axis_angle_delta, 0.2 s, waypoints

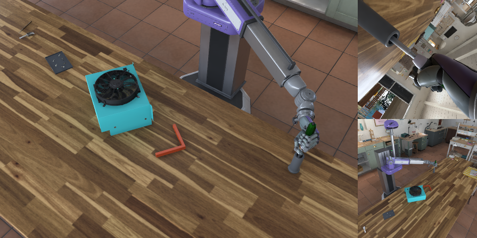R 600 737 196, 98 -18 -9, 17 98 -9, 0, tips 35 63 103, 19 32 75, 6 29 74, -7 26 69, -18 29 65. Base. Camera 1497 850 1344, -51 -37 -77, -59 81 0

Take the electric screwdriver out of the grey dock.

position: 0.0 0.0 4.3; rotation: 0.53 0.84 -0.13 0.2; thumb: -0.1 0.2 -0.1; index: 0.0 -0.1 -0.2; middle: 0.0 0.1 0.0; ring: 0.0 0.0 0.0; little: 0.2 0.1 -0.9
